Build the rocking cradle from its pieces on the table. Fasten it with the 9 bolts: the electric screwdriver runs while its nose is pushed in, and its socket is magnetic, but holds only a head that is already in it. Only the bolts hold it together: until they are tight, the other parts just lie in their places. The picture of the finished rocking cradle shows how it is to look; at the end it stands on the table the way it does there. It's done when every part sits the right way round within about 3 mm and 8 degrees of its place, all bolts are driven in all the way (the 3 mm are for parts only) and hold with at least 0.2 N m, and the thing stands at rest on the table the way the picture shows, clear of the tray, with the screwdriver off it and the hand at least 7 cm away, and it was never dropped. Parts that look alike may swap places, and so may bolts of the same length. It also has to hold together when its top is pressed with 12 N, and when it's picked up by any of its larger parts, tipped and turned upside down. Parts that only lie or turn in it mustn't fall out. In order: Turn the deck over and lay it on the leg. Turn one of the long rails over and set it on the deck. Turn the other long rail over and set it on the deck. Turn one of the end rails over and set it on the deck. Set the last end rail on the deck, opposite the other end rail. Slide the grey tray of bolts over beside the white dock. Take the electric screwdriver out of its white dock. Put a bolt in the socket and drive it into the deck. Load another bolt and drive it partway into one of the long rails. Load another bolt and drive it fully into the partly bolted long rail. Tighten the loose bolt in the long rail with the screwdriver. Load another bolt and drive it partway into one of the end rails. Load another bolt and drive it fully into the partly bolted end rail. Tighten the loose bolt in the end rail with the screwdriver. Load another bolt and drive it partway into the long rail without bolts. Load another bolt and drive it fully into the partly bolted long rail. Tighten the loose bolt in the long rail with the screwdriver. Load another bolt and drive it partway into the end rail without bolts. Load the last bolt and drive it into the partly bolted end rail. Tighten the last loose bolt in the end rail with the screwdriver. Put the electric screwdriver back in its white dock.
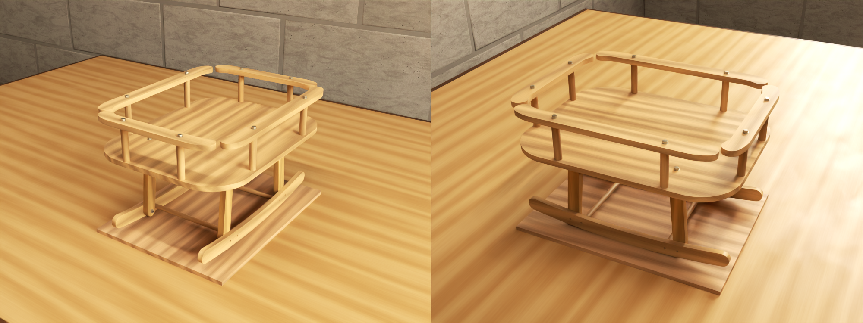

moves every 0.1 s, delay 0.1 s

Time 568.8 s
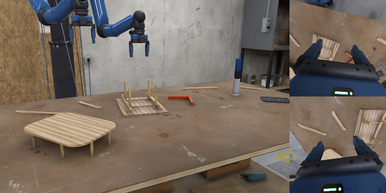C515 R423518567500600500591500543094e363484614 L491542635499600501591500542094e431503682

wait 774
L502499495498498500500
L507499485493495499500
L513497473488491499500
L519495463483487499500
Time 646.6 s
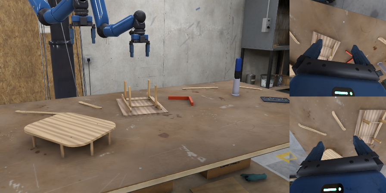C515 R423518567500600500591500543094e363484614 L494542630500600494588503547094e432502681

L522492457480485500500
L523487455479483502500
L523484455478483503500
L522481457478483504500
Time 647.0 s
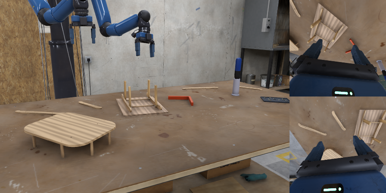C515 R423518567500600500591500543094e363484614 L504538611504594466574520564094e439500677

L522479461478482506500
L522477465479482507500
L523475469479483508500
L523474472479484509500
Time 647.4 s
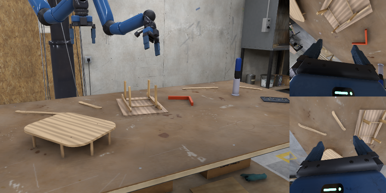C515 R423518567500600500591500543094e363484614 L514529594509579440553548570094e444498674

L524472474479484510500
L525470475479484511500
L526469478480484511500
L526468481480484512500
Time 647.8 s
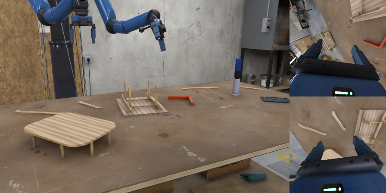C515 R423518567500600500591500543094e363484614 L525516582516559421526575561094e450495672

L525468484480485513500
L523470489481487512500
L520476493484489511500
L516482495488492508500
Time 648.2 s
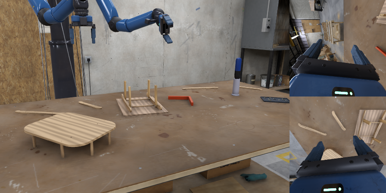C515 R423518567500600500591500543094e363484614 L535503576525538411500592539094e454492670

L510489497493495505500
L504495499497498502500
hold
hold
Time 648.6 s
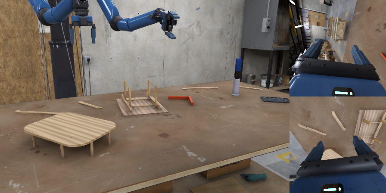C515 R423518567500600500591500543094e363484614 L539499574529531410491595530094e455492670

hold
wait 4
B500499495
B501497484
B501495470
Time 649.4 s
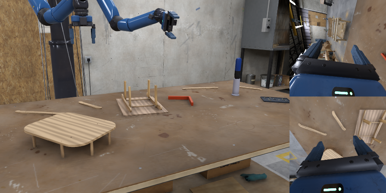C515 R421518566500600500591500541094e361484613 L538499572527531409492595530094e454492667

B501493457
B502491446
B502489437
B502489432
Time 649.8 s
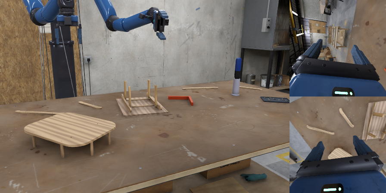C515 R404518558500600500595500530094e350484612 L520499550516531406495595531094e449492655

B502488430
B502488431
B502489434
B502491441
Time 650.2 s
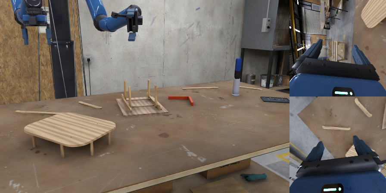C515 R365518547500600500600500507094e324484613 L476499511494532405503595531094e431492629

B501492451
L502500501 B501494463
B501496476
hold
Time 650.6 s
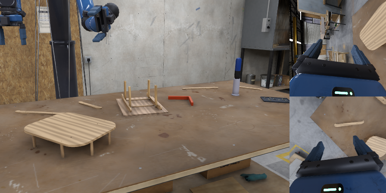C515 R342518545500600500600500493094e312484615 L447499495481532407507595531094e420492619

hold
R502499501
hold
hold
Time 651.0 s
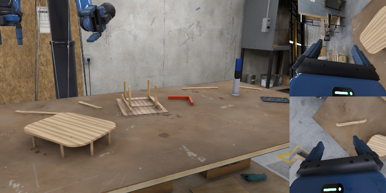C515 R342518546500600500600500492094e312484616 L446499494480531407507595531094e420492619

hold
hold
hold
hold
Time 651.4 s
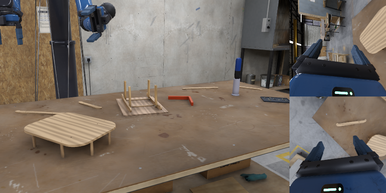C515 R341518545500600500600500492094e312484616 L446499494480532407508595531094e420492619

hold
hold
hold
hold
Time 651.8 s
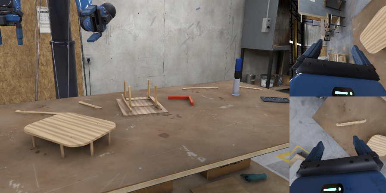C515 R342518546500600500600500492094e312484616 L446499494480531407507595531094e420492619

hold
R500501500 L500501500
R500505500e500505500 L500505500e500505500
R500510501e500511500 L500509501e500511500
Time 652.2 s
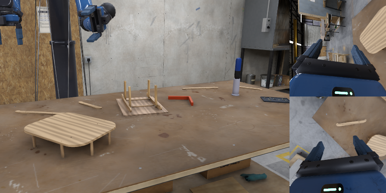C515 R341518545500600500600500492094e312485616 L446500494480531407508595531094e420492619

R500513501e500515500 L500513500e500515500
R500516500e500518500 L500517500e500518500
R500521500e500521500 L500521500e500522500
R500525500e500525500 L500524500e500525500
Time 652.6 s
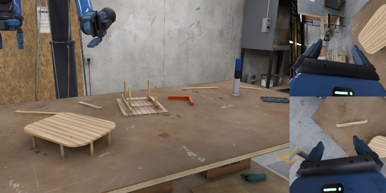C515 R341524546500600500600500492094e312490616 L446506494480531407507595531094e420498619

R500527500e500528499 L500527500e500529500
R500529500e500532499 L500530500e500533500
R500532500e501537498 L500532500e500538499
R500534500e501542497 L500534500e501544499
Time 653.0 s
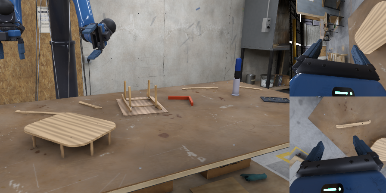C515 R341538546500600500600500492094e312504617 L446520494480531407507595530094e420511619

R500535500e502547496 L500535500e501550498
R500536500e502553494 L500536500e502556497
R500536500e503558493 L500537500e502562497
R500536499e504563491 L500536500e503568496
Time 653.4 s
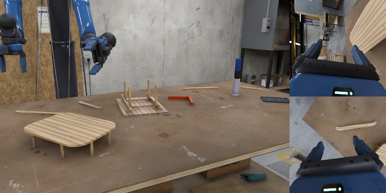C515 R341555546500600499600500492094e311515618 L446536494481531407507595530094e419521620

R500535499e504567489 L501535499e503573495
R500533499e505571488 L501534499e504577494
R501532499e506574486 L501532499e504581494
R501530499e506576485 L501529498e504584494
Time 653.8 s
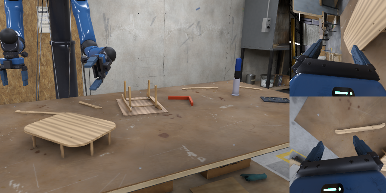C515 R341569546501600499600499492094e311523619 L446550495481531407507595530094e419529620

R501526499e506577484 L501527498e505585493
R500523499e507577484 L501524498e505586493
R500520499e507575483 L501520498e505584493
R500516499e507571483 L501516498e505580493
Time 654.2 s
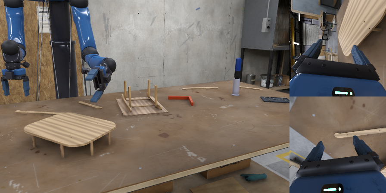C515 R341582546501600499600499492094e311536620 L446564495481531407507595530094e419542620

R501512499e507566483 L501513498e505575493
R501508498e507559483 L501508498e505568493
Re506550484 L501504498e505559493
R500500499e506542486 Le504549494
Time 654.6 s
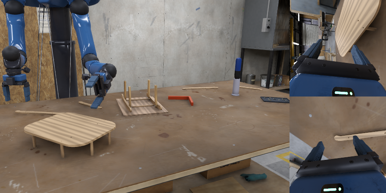C515 R341587546500600499600499492094e311545619 L446569495481531407507595530094e419551620

Re505534488 L501499499e504540494
Re504525490 Le503530495
Re503517493 Le502521496
hold
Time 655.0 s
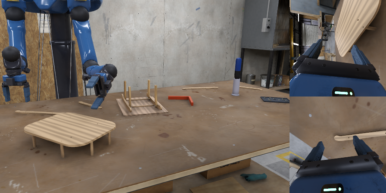C515 R341587546500600500600500492094e312553616 L446569494480531407507595531094e420560619

hold
hold
hold
hold
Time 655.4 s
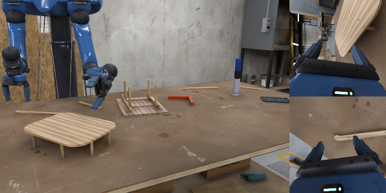C515 R341587546500600500600500492094e312553616 L446569494480531407507595531094e420561619

hold
hold
hold
hold
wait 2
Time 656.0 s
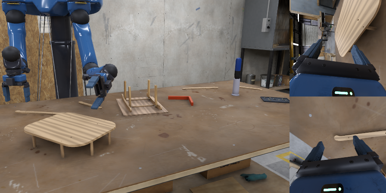C515 R341587546500600500600500492094e312553616 L446569494480531407507595531094e420561619

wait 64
L500501501500500500460
L501507505500500500460
L502514511500500500460
L502524511499500500460
L501533507499500501470
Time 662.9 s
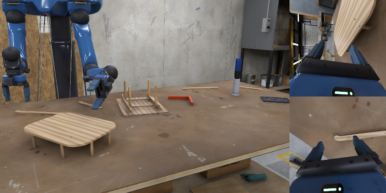C515 R341587546500600500600500492094e312553616 L447574497480531407508595530067e419563622

L500536500
L500535494
L498524489
R500500500 L496513489
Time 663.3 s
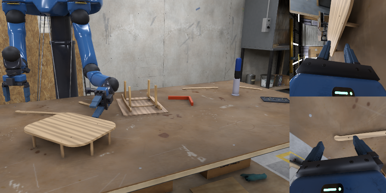C515 R341587546500600500600500492094e312553616 L447589496479530407507595530044e420562620

L497505493
L499501498
hold
hold
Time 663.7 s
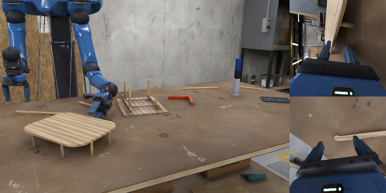C515 R341587546500600500600500492094e312553616 L446591493479530407507595529044e420561618

hold
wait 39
L499500499
L497500492
L495500483
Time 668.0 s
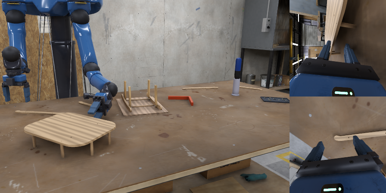C515 R341587546500600500600500492094e312553616 L445591492479530407507595529044e421560617

L493499475
L493498471501499500500
L494499475
L495500481
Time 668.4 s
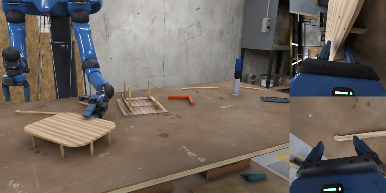C515 R341587545500600500600500492094e312553616 L442591480480531407506595530044e422552606

L497500485
L499500489
L500500494
hold
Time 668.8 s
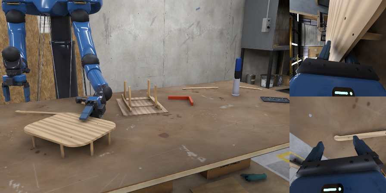C515 R341587546500600500600500492094e312553616 L441591475480531407506595530044e424545600

hold
L500500501500500500460
L500500500500500500460
L500500500500500500460
hold
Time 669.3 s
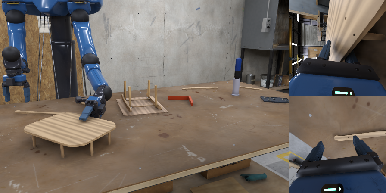C515 R341587546500600500600500492094e312553616 L441591475480531407506595530044e424545599

hold
hold
hold
hold
L500500500500500500461
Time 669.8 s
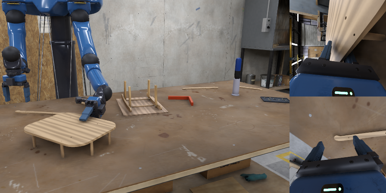C515 R341587546500600500600500492094e312553616 L441591475480530407506595530029e424545599

hold
L500508502
hold
hold
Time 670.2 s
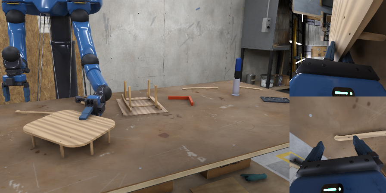C515 R341587545500600500600500492094e312553616 L441588475480525405506597524022e423546600

hold
hold
hold
hold
